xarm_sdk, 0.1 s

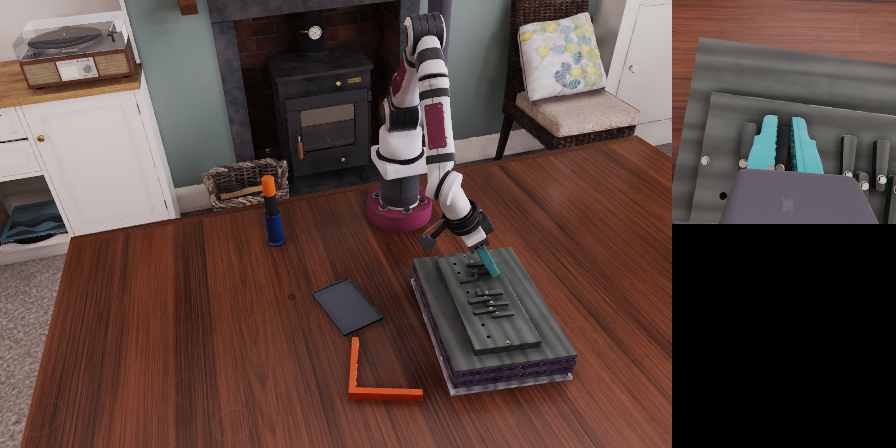R 377 62 863, 4 47 -88, 100 -8 0, 11. Camera 1127 -416 1604, -79 17 -59, 25 97 -5
arm.set_servo_cartesian([377.5, 61.8, 862.6, 180.0, -28.1, 85.3])
arm.set_gripper_position(118)

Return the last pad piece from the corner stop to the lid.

arm.set_servo_cartesian([377.4, 61.9, 860.6, 179.9, -28.1, 85.3])
arm.set_gripper_position(83)
